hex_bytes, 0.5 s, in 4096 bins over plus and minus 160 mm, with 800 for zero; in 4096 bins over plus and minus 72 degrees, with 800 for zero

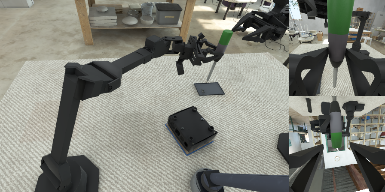R 342 239 539, -93 19 -30, 31 0 -95, 56. L 289 310 524, 100 9 -3, -3 0 -100, 32. Camera 625, 3 73 68, 100 -5 0

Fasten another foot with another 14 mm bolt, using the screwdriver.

80D8028968027F6808466800800800800800800970
